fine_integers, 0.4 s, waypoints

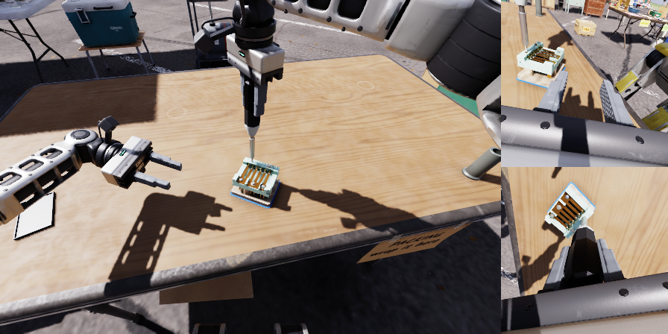R 512 -7 244, 0 0 -100, 83 55 0, 33. L 419 178 126, -26 -95 -18, -96 27 -1, 45. Base. Head 0 49. Camera 118 0 498, 66 0 -75, 0 -100 0
51181,-673,24445,14818,27690,41,3343,41899,17778,12604,11128,-14781,9443,4463,0,0,0,-26,8553

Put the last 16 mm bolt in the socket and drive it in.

51220,-695,24228,14817,27681,47,0,41861,17777,12600,11106,-14759,9463,4463,0,1,3,-33,8553
